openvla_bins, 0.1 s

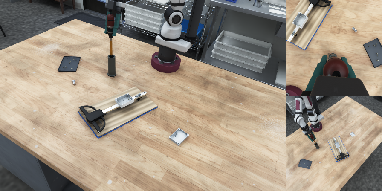R -153 -294 999, -24 90 36, -89 -35 30, 32. Camera 1448, 8 -75 -66

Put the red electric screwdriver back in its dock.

128 131 131 128 128 128 0
